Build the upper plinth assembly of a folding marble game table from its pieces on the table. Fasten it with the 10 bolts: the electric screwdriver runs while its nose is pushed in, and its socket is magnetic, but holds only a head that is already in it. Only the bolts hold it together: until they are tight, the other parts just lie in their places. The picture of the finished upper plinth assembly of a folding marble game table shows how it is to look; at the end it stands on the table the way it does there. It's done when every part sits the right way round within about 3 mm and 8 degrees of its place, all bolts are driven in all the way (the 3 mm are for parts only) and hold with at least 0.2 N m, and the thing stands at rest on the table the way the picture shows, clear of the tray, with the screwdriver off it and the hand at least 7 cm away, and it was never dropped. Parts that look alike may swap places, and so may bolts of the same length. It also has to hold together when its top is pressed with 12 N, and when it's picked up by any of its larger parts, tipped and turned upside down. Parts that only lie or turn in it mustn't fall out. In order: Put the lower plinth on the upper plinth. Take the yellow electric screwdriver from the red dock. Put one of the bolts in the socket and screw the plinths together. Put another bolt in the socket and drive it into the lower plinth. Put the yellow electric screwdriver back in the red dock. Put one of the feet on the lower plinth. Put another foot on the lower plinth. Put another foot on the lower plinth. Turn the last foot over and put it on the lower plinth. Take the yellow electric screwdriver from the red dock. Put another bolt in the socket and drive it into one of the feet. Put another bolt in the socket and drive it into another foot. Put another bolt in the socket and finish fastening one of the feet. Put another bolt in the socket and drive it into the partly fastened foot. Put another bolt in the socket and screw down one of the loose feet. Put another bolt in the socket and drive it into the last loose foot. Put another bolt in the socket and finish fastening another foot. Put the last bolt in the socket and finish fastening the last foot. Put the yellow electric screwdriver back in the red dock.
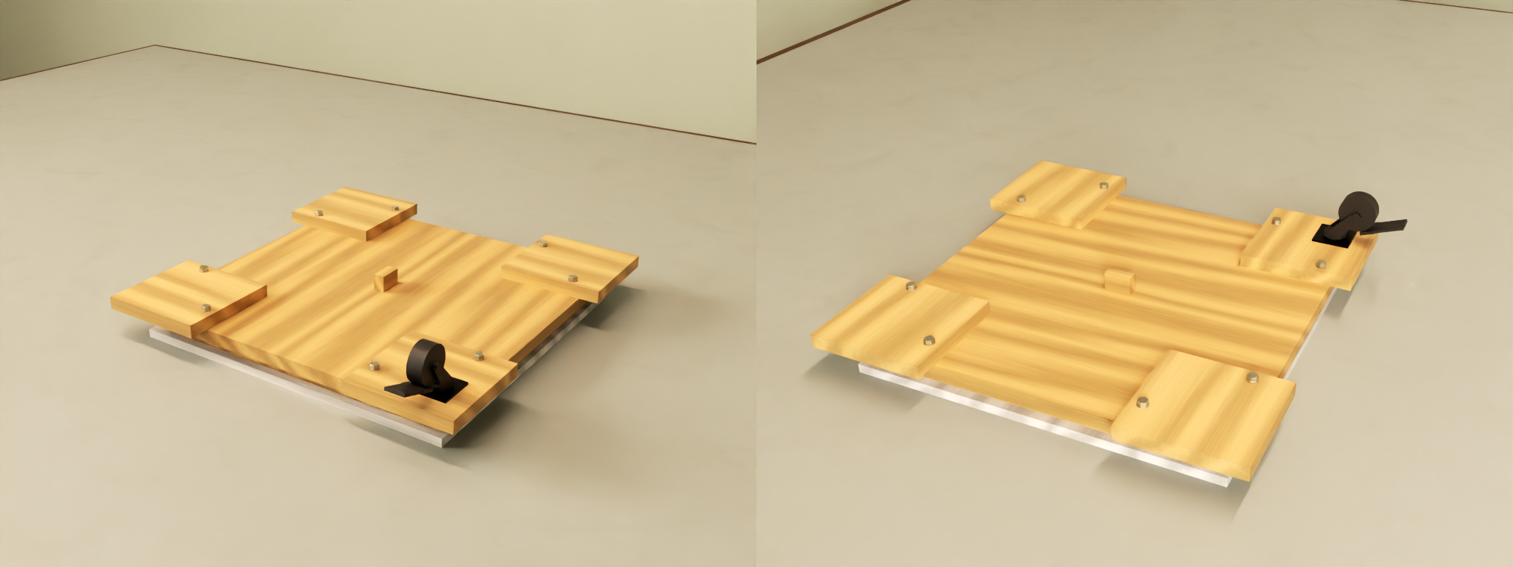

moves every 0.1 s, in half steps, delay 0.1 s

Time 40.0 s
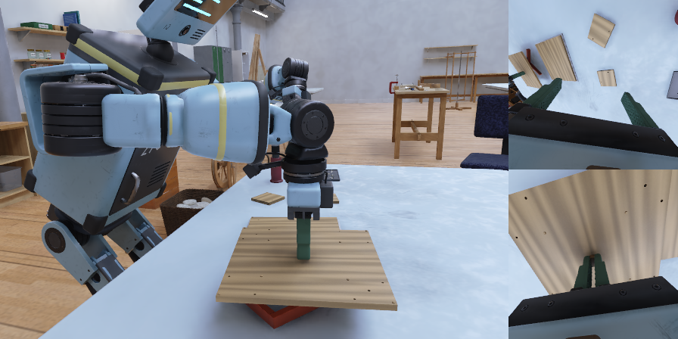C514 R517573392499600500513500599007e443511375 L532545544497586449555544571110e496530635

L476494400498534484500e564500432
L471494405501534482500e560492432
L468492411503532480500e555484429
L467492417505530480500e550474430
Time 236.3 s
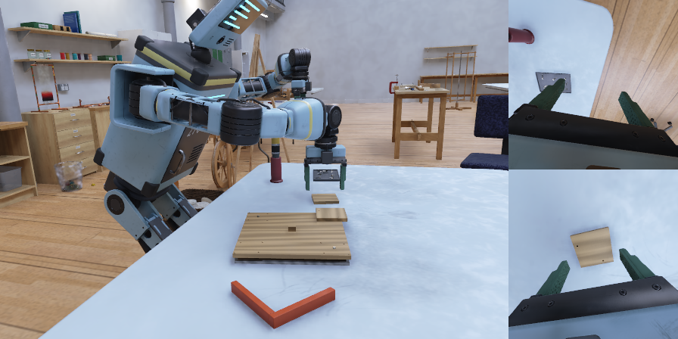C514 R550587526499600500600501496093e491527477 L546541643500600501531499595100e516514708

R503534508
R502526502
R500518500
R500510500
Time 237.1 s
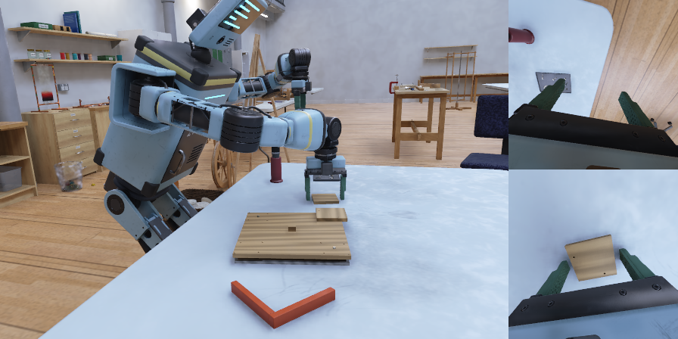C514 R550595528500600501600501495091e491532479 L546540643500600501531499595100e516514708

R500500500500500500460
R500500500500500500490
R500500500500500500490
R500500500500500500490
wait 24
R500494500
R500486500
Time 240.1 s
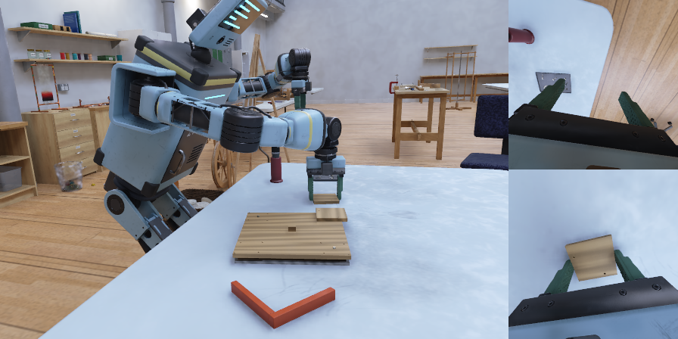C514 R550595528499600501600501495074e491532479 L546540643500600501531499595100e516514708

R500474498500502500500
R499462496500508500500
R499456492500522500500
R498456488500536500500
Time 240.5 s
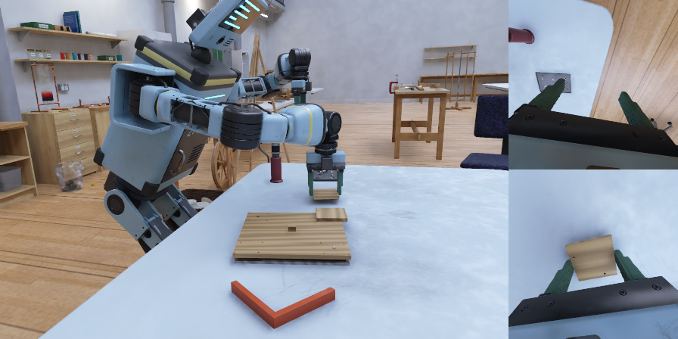C514 R550590527500600501600500492074e491529478 L546541643500600501531499595100e516514708

R496462483500552500500
R495472479500564502500
R493478477500572502500
R493480475500574500500
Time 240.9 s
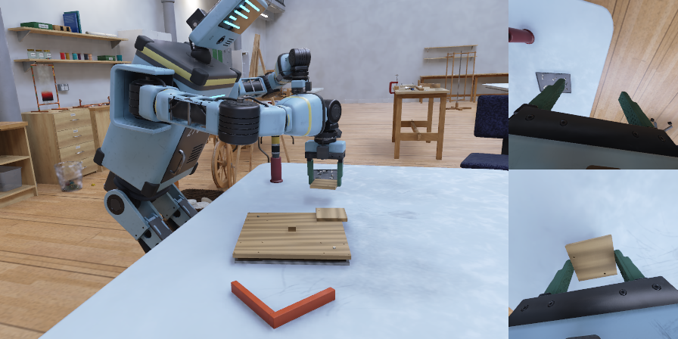C514 R549582524500600501590501457074e489526475 L546540643500600500531499595100e516514708

R493480477500574500500
R493480477500574500500
R493482475500576500500e488490482
R495482475500576500500
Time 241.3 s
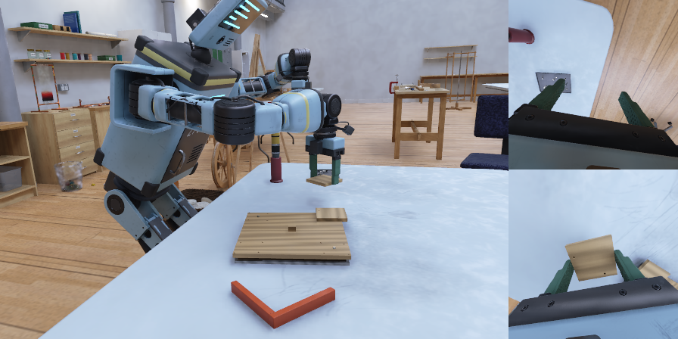C514 R548577519500600500554501416074e487526472 L546541643500600500531499595100e516514708

R495484477500570500500
R495484481500562500500
R494488485500548500500
R497492490500534500500
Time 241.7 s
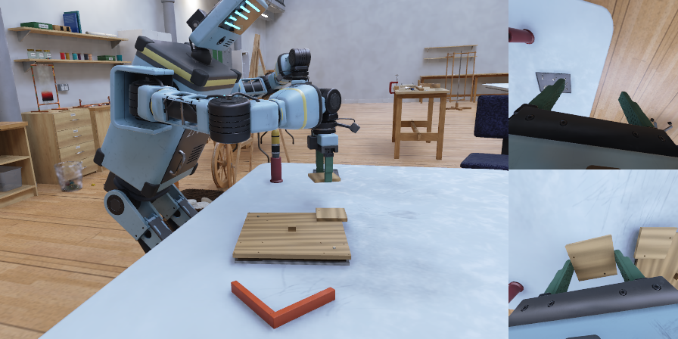C514 R547574514500600500505500400074e485524469 L546540643500600501531499595100e516515708

R499496494500520500500
hold
hold
hold
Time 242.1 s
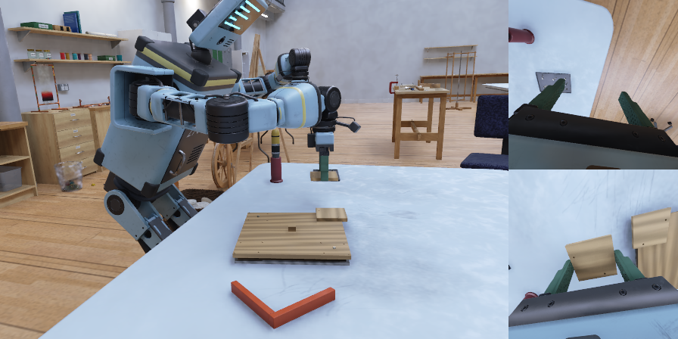C514 R546573512500600500488500401074e484524468 L546540643500600501531499595100e516515708

R500500500500500500500
hold
B500499500
B501496500
B501492500
B502487500
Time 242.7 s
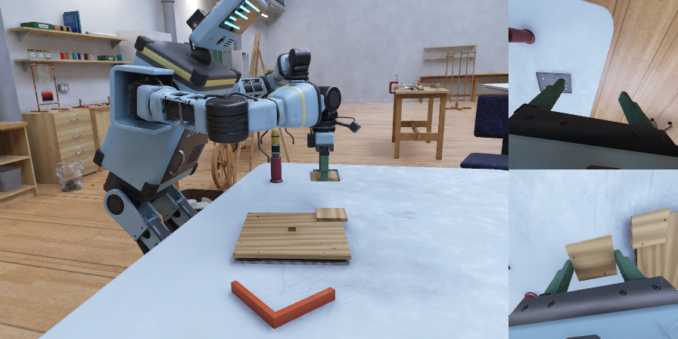C514 R546572512500600500488500401074e484524467 L545541642500600500531500595100e516515707

B502483500
B503480500
B504477500
R500500500 B504474500
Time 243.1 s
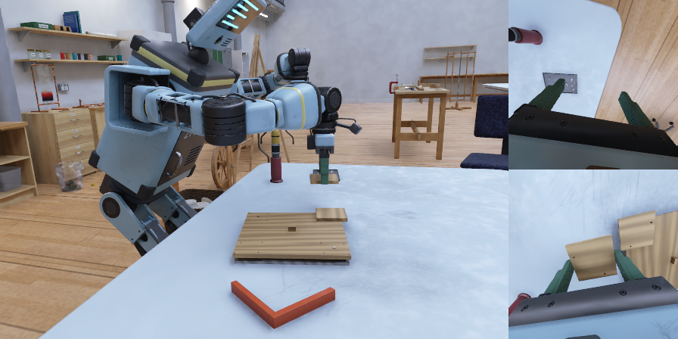C514 R545572504500600500488500401074e482524460 L544540634500600500531499595100e514515700

B504471500
B504469500
B505466500
B506464500
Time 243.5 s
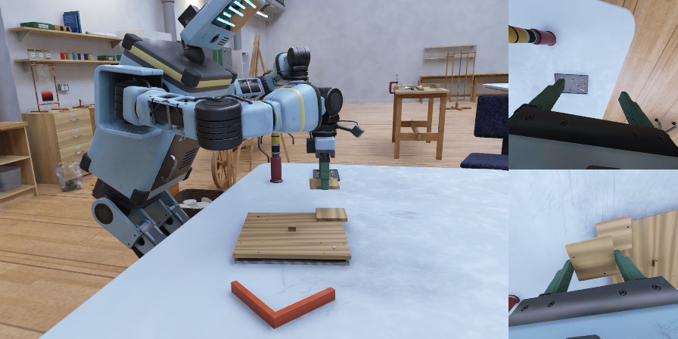C514 R543572491500600500488500401074e481524448 L542540622500600500531499595100e513515688

B506463500
B506462500
B505462500
B505462500
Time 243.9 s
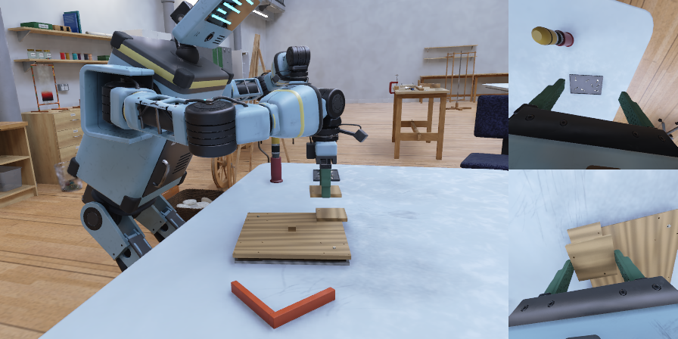C514 R540573475500600500488500401074e478524432 L540541605500600500531499595100e510515672

B506461500
B506462500
B506463500
B505464500
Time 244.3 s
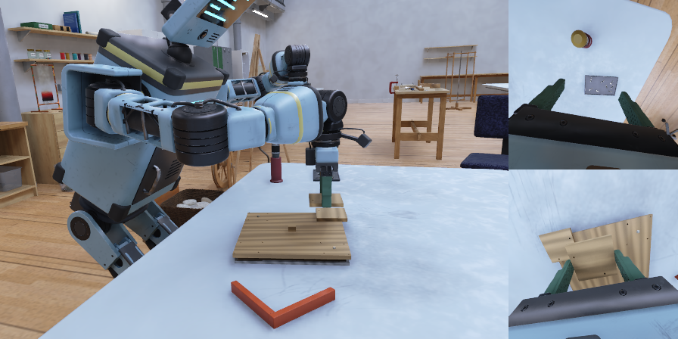C514 R538573458500600500488500401074e476524416 L537540589500600501531499595100e508515656

B505466500
B505469500
B504471500
B504474500
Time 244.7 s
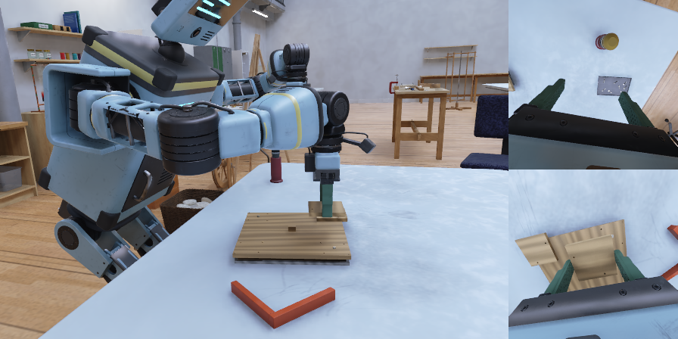C514 R536573444500600500488500401074e473524401 L535540575500600501531499595100e505515641

B503477500
B503481500
B503484500
B502487500
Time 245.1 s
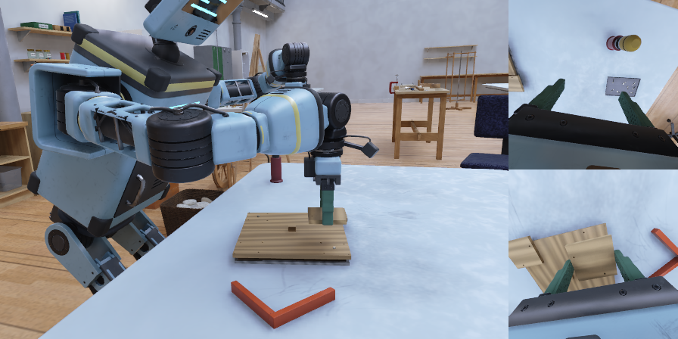C514 R534573435500600500488500401074e472524391 L533540565500600501531499595100e504515631

B501491500
hold
hold
hold
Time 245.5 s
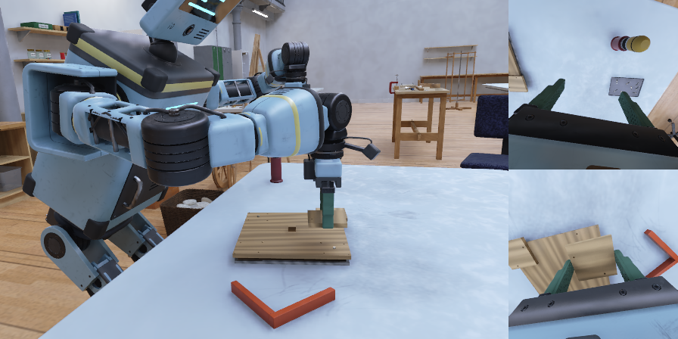C514 R533573432500600500488500401074e471524387 L533540562500600501531499595100e503515627

hold
hold
hold
hold
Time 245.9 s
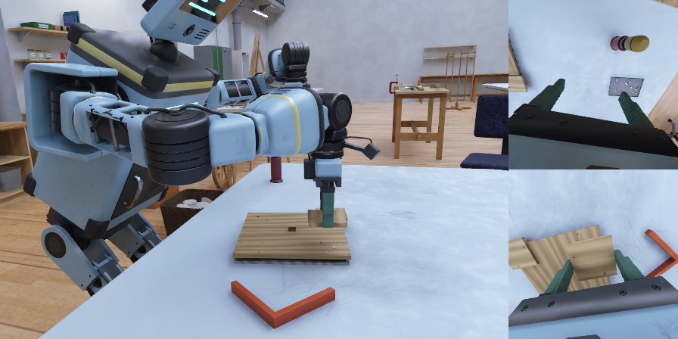C514 R534573432500600500488500401074e471524387 L533541562500600500531499595100e503515627

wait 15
R500502500
R502504500
R502512500
R502520500
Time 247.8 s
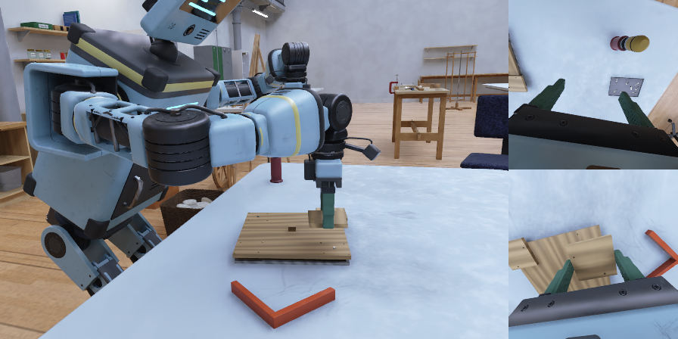C514 R534573432500600500488500401074e471524387 L533540562500600501531499595100e503515627

R502524500
R502522502
R500520502
R498516500
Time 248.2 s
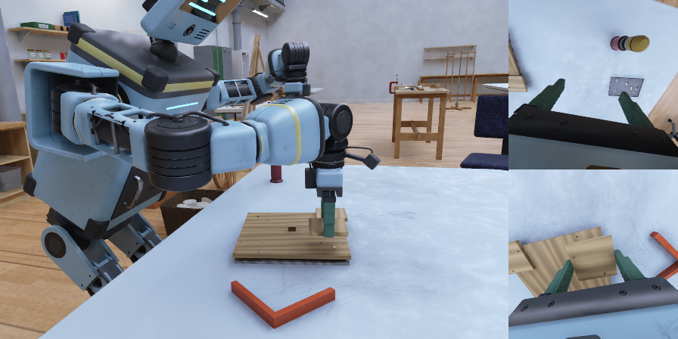C514 R534578432500600500488500401074e471526388 L533541562500600501531499595100e503515627

R500510498
R500504500
hold
hold
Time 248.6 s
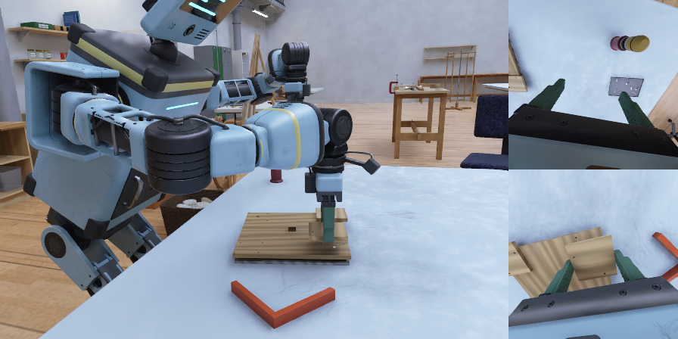C514 R534580432500600500488500401074e471527388 L533540562500600501531499595100e503515627

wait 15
R502502498
R513514496
R523528495
R525532495
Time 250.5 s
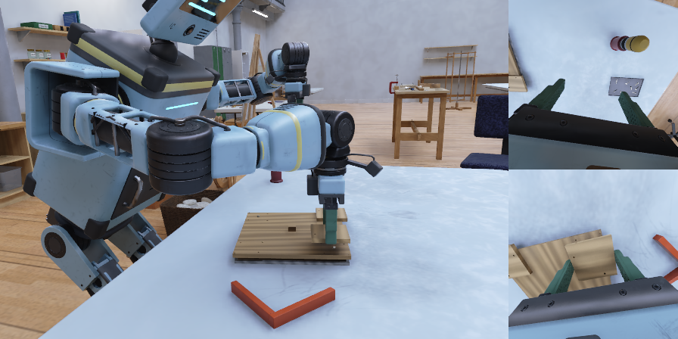C514 R536582432500600500488500401074e471528388 L533540562500600501531499595100e503515627

R523530495500502500500
R512522498
R504514501
hold
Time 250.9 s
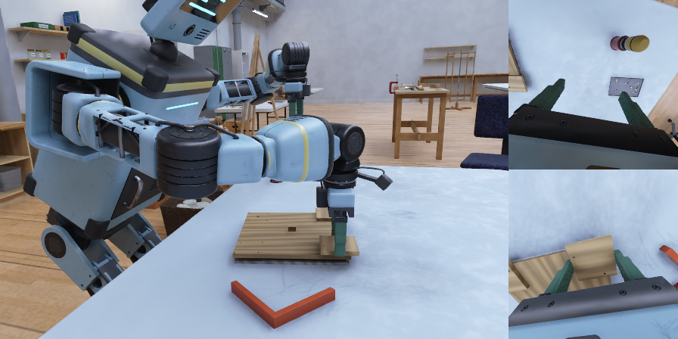C514 R539588431500600500487500401074e473531391 L533541562500600501531499595100e503515627

hold
hold
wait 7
R500500498500498500500
hold
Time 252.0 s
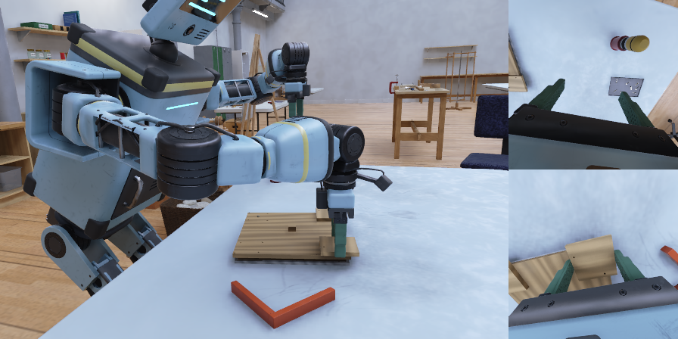C514 R540588431500600500487500401074e473531392 L533540562500600501531499595100e503515627

hold
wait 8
R500502500
R500504500
R500504500
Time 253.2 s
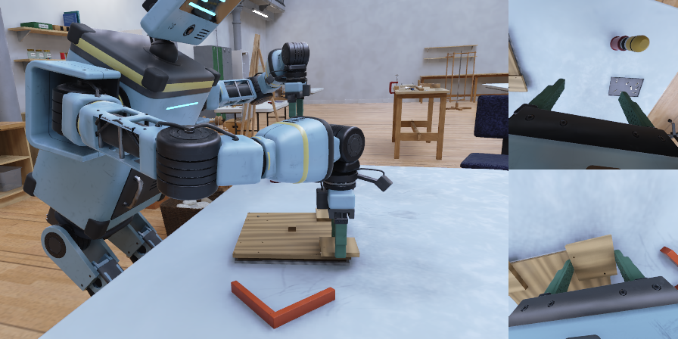C514 R540588431500600500488500401074e473531392 L533540562500600501531499595100e503515627

R500504500
R500504500
R500504500
R500506500
hold
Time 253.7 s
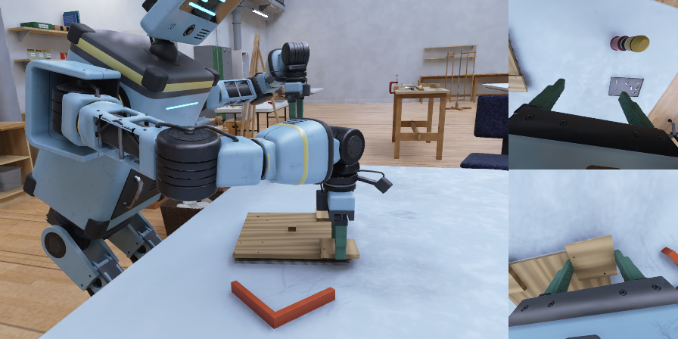C514 R540589431500600500488500401074e473531392 L533540562500600501531499595100e503515627

hold
R500504500
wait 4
Re499514504
hold
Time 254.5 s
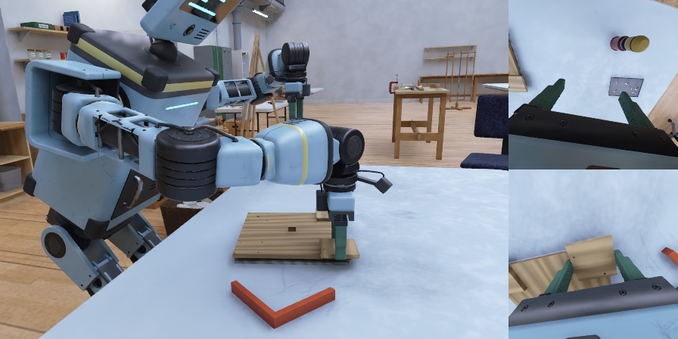C514 R540589431500600501488501401074e473531391 L533540562500600501531499595100e503515627

hold
hold
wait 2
R500504500500500500516
hold
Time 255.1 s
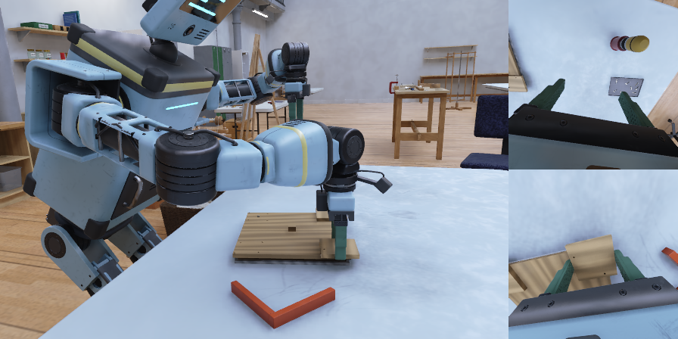C514 R540589431500600501488501401074e473533392 L533540562500600501531499595100e503515627

hold
hold
hold
R500496500
R500490500
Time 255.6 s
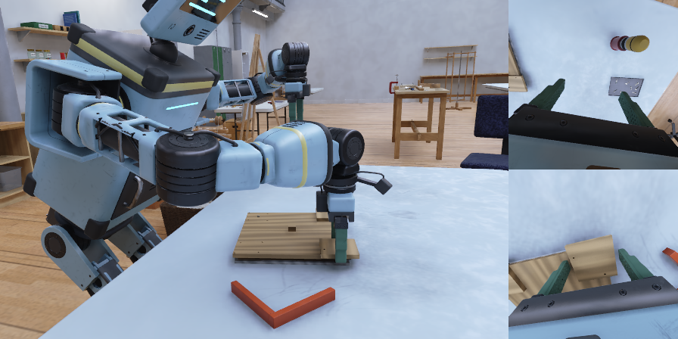C514 R540589431500600501488501401090e473533392 L533540562500600501531499595100e503515627

R500480500
R500472500
R500470500
R502470500
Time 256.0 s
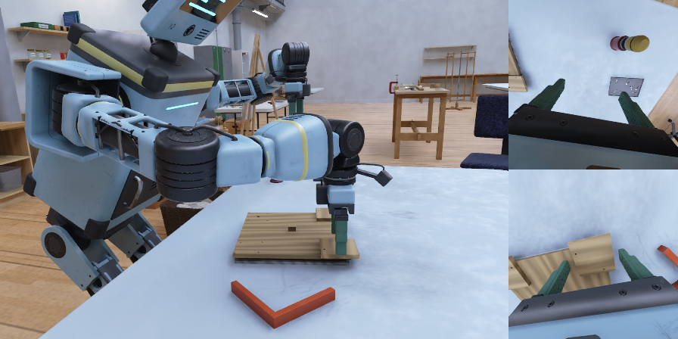C514 R540585431500600501488501401090e473531391 L533540562500600501531499595100e503515627

R502472500
R500478500
R498488500
R500494500
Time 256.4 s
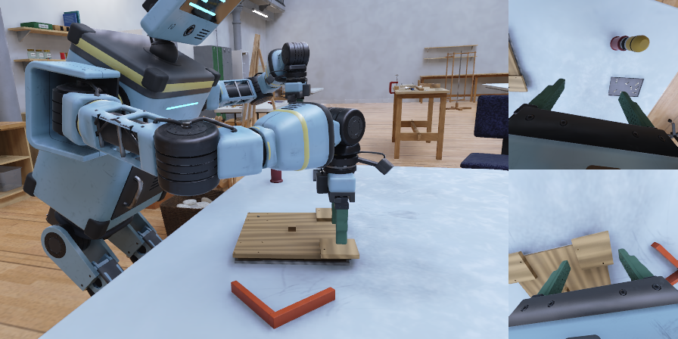C514 R540579431500600501488501401090e473529391 L533540562500600501531499595100e503515627

hold
hold
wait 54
R500494500
R498484498
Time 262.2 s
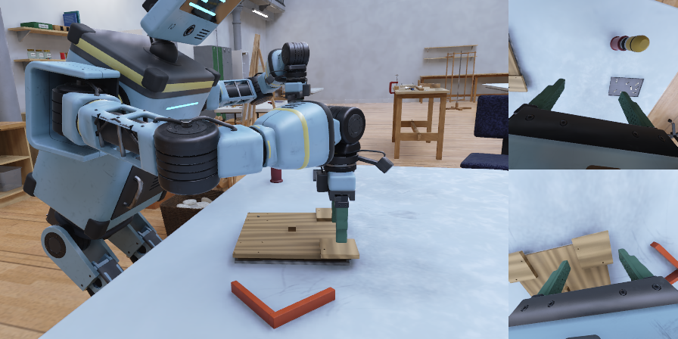C514 R540579431500600501488501401090e474529391 L533540562500600501531499595100e503515627

R489474492500504500500
R478470483500508500500
R460474466500514502500
R446480452500518502510
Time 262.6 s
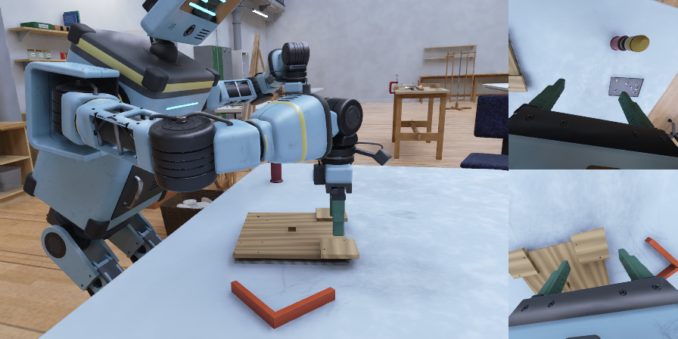C514 R537574429500600501485501401090e472527389 L533541562500600500531499595100e503515627

R434488440500522500500
R425494433500526500500
R423500430500528502500
R423502428500528502500
